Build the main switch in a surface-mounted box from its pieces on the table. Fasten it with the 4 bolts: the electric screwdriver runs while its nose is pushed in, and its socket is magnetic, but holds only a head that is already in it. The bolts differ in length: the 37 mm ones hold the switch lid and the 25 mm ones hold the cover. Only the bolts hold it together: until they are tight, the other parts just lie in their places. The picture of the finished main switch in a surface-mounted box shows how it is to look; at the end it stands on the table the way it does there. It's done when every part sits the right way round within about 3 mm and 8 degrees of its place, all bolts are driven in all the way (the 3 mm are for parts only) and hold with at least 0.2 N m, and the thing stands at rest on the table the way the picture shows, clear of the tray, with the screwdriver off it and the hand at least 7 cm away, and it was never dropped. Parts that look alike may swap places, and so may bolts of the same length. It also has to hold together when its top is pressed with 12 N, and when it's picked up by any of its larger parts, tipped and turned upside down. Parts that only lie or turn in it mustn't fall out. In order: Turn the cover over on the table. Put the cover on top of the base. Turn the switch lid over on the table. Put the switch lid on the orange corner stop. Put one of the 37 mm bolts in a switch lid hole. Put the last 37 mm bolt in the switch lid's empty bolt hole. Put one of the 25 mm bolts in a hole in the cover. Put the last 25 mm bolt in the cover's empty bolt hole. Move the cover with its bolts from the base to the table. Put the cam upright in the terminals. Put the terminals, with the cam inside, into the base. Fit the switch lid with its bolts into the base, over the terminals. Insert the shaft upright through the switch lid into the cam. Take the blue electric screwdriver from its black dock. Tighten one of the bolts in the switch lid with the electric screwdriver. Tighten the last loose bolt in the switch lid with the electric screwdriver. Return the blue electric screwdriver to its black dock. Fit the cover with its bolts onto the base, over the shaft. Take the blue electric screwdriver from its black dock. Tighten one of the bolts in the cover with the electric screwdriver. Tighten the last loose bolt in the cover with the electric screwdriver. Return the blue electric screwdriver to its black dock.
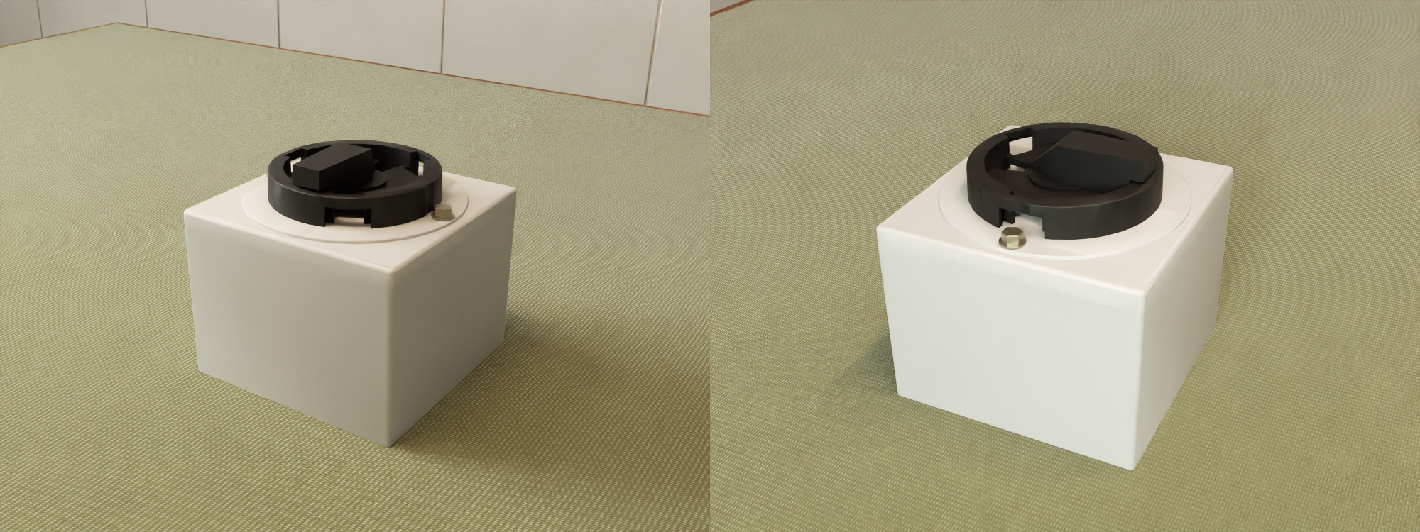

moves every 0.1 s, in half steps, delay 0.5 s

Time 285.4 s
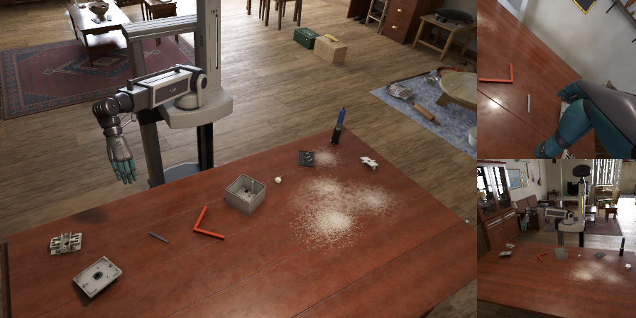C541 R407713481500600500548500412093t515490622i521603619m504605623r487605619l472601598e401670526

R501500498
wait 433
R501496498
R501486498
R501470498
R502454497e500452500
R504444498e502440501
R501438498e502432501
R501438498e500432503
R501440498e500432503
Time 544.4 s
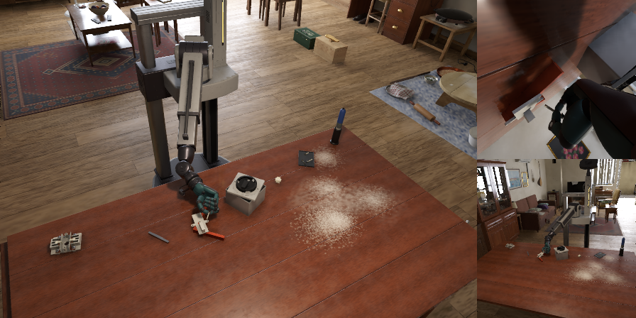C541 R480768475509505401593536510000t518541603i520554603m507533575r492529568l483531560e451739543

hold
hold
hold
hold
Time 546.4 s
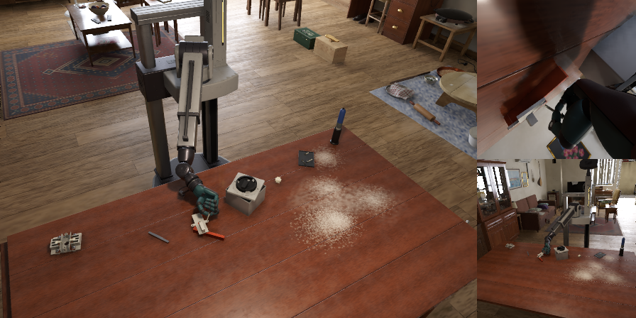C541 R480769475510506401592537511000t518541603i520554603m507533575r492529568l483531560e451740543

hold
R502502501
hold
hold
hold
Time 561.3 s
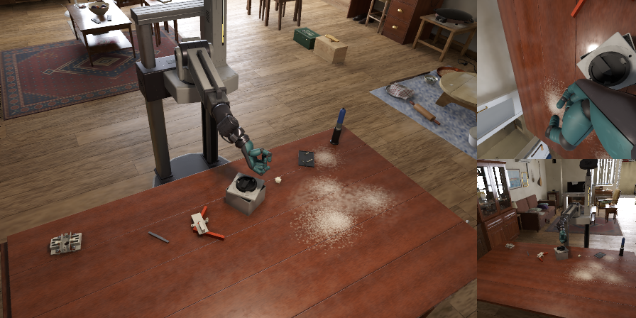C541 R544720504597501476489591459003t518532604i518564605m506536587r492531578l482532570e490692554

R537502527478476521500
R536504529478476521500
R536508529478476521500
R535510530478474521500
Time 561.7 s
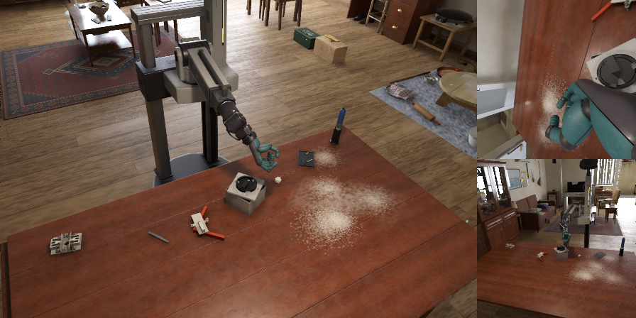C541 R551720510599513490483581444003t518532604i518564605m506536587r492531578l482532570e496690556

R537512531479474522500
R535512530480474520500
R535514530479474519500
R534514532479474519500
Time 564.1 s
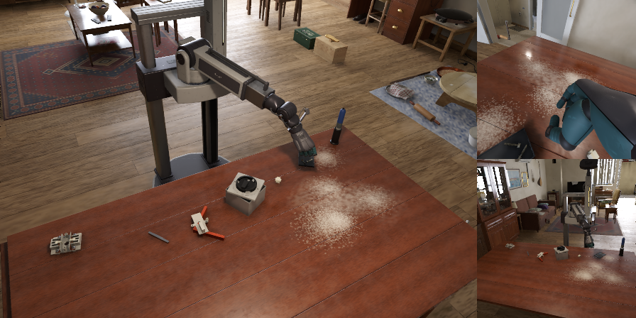C541 R591750558526593526549510414003t518532604i518564605m506536587r492531578l482532570e542699583

R509524521494488508500
R504512508498494503500
hold
hold
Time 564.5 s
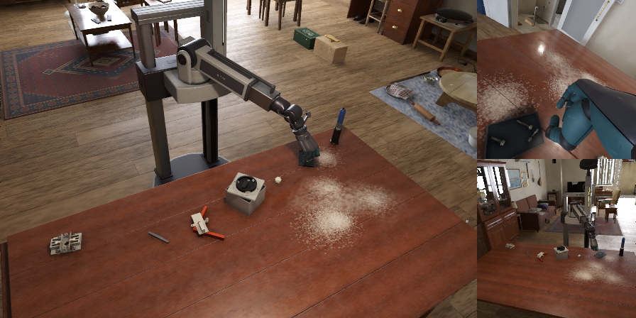C541 R594763569507598520566510425003t518532604i518564605m506536587r492531578l482532570e550707591

hold
hold
hold
hold
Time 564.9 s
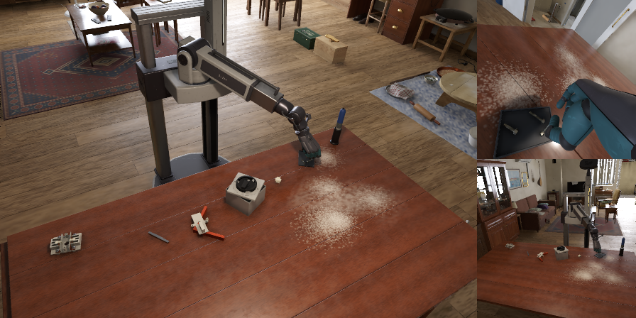C541 R596768573500599516571511431003t518532604i518564605m506536587r492531578l482532570e552709593

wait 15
R499504502500502500500
R501514506500504500500
R503526512500508500500
R505540516500510500500
R505544516500510500500
R505538511502506501500
R501528506500504500500t500501500i500499500
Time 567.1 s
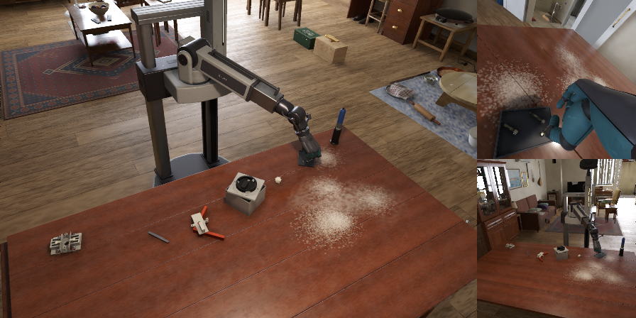C541 R596768574500599517570512430003t518532604i518564605m506536587r492531578l482532570e552710594

R500520500t500503499i500497499m500499498r500500498l500500499
R498512499t500506497i501494497m500498496r500499496l501499497
Rt501507497i502493497m500498496l502499496
Rt500499501i500501501m500501502r500500501l500501502
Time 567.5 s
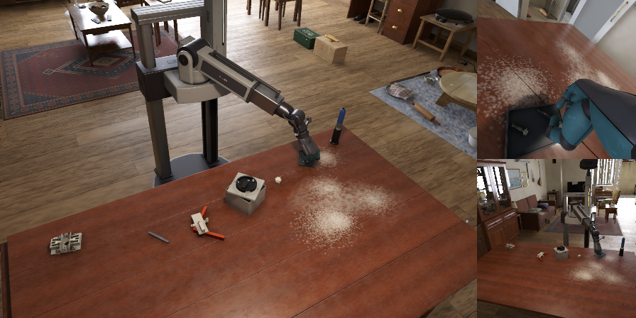C541 R597777577501599517566512426003t518532604i518564605m506536587r492531578l482532570e554717598

Rm500501503l500501502
R500500497
Rm500501501l500501502
hold
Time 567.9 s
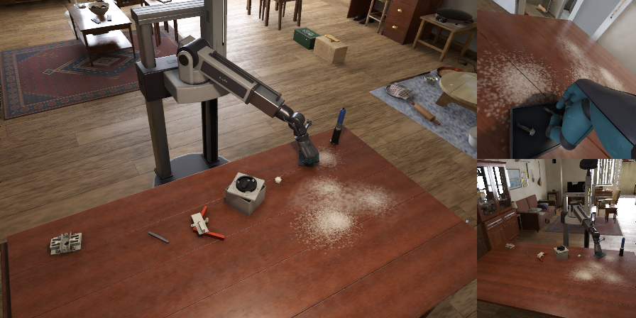C541 R597780578501599517565512425000t518537602i519559602m507535583r492530576l483531567e554720598

R498502499
R498504499l500500501
R500506497
R500506497
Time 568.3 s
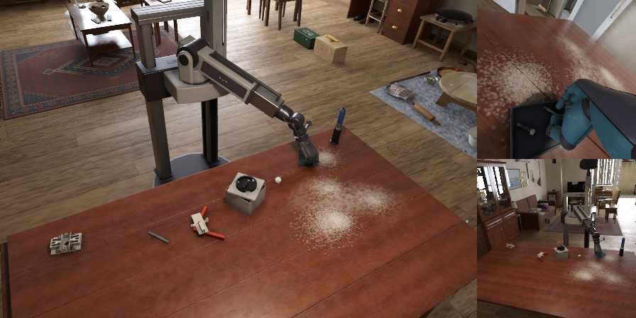C541 R597780578501599517565512425000t518534604i519562605m507536586r492531578l482532570e554720598

R500506497
R498508499
R500508497
R500506497
R498498499
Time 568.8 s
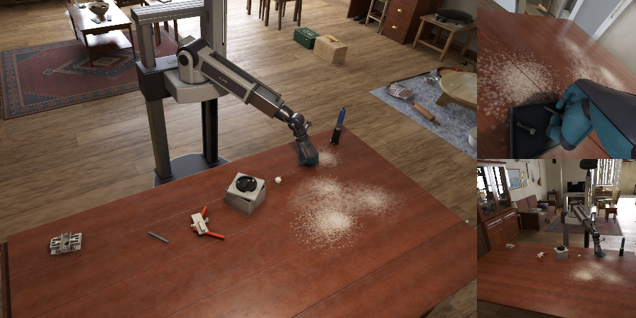C541 R597782578501599517565512425000t518534604i519562605m507536586r492531579l482532571e555721598

hold
hold
hold
hold
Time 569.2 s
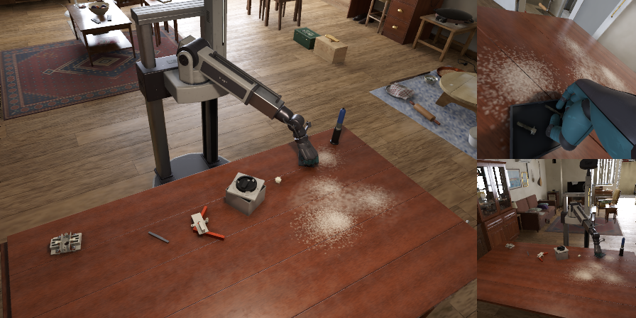C541 R597783577502599516565511425000t518534604i519561604m507536586r492531579l482532571e555722598

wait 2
Rt500503500i500497499
Rt500502499i500498499r500500499l501500500
Rt500504498i500496498m500499497r500499497l501499497
Rt500506497i501494497m500498496r500499496l501499496
Rm500498496r500499496l502499496
R500502497t501505499i501496498m500498496r500499496l502499496
Rt500497503i499503502m500501503r499501502l500501502
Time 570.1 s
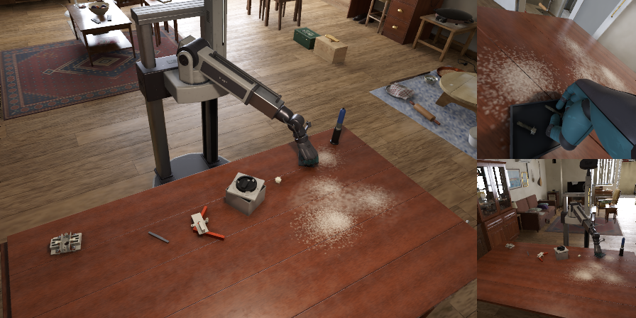C541 R597782578501599517565512425000t518536603i519560604m507536586r492531578l482532570e554721598

Ri499504503m500501503l499502504
Rt499496502r500501503
Rm500501503l500501502
Rl500500502
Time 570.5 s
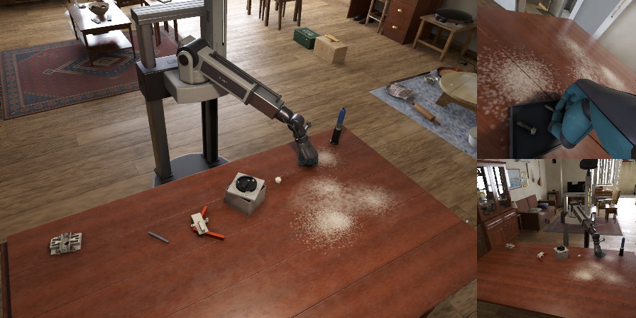C541 R597783578501599516565512425000t518541602i520555601m507534581r492530574l484531565e554721598

hold
Rt500501500
Ri500500499
Rt500503500i500497499
R501502498t500504500i501495499
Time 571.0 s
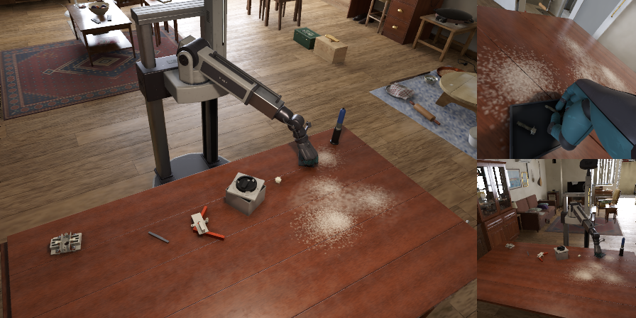C541 R597783578501599516565512425000t517537604i519559604m507536587r492531578l482532570e554722598

hold
Rt500501500i500496499
R498502499t501500499i500499499m500500499
R498502499t501502497i501497497m500499497r500499496l501499497
Ri501498498m500498496l501499496
Rt500504498i500497498m500498496r500499496
Rt500503499m500498496r500499496l501500497
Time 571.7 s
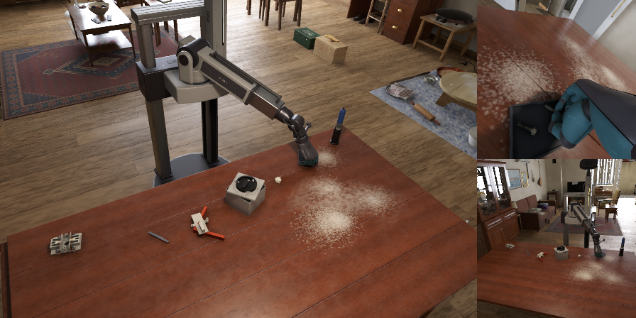C541 R597783578501599516565512425000t517540604i519555603m507536587r492531578l482532570e555722598

Rm500499496r500499496l501500497
Rr500499496l501500497
Rm500500497r500500496
R500502497m500500497
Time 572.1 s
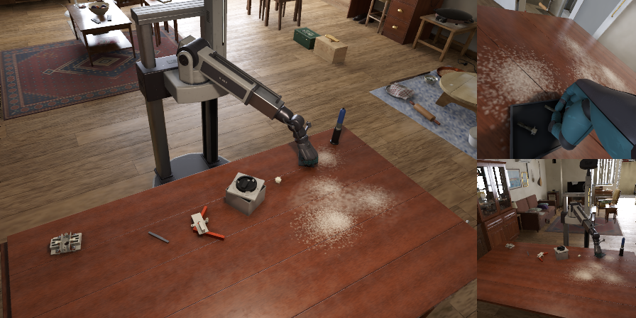C541 R597783578501599517565512425000t518540603i520554602m507535584r492530575l482531567e555722598

hold
hold
R498500499t500504499i500498500
hold
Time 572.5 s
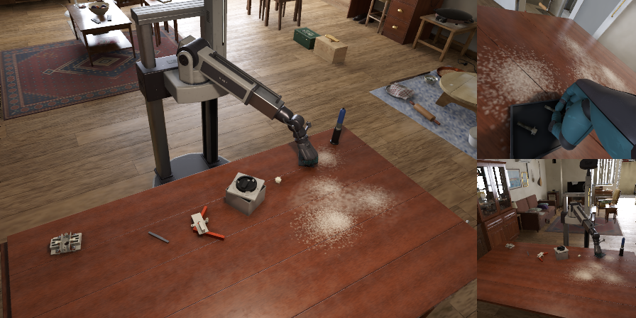C541 R597783578501599516565512425000t517540603i520554602m507533580r492529571l483531563e555722598

hold
R500502497t501503498
hold
hold
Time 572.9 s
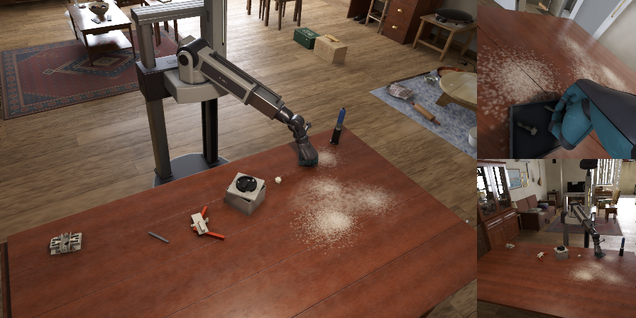C541 R597783578501599516565512425000t517540603i520554602m507533577r492530570l483531562e555722598

hold
hold
hold
hold
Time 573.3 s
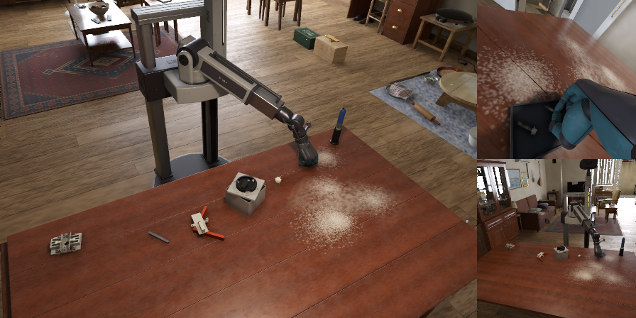C541 R597783578501599516565512425000t517540603i520554602m507533577r492530570l483531562e555722598

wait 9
Rr500500498
R498498499m500500499l501500500
R498494499m500500498r499500497l501500499
R500490497r499500497
R500484497i501497498m500499497r499500496l501500498
R500472497
R498462499t500503499r500500497
R498464499
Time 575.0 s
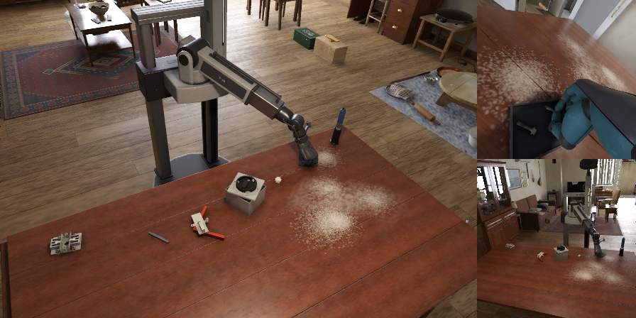C541 R597782578501599516565512425000t518541603i520554603m507534576r492530569l483531562e554721598

R498472499i500498499r500500499
R500484497m500500501l501500501
hold
hold
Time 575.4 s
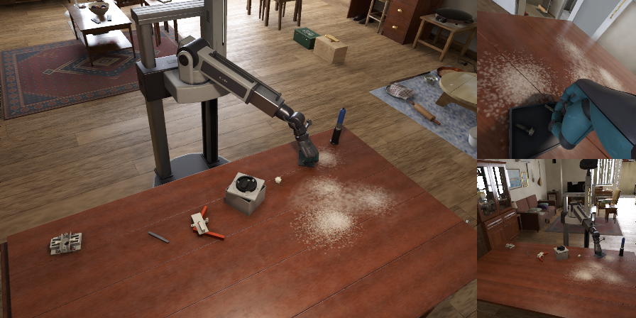C541 R597776578501599516565512425000t518541603i520554603m507533574r492529567l483531559e554717598

Rl500500502
hold
Rr499500500
Rl501500501
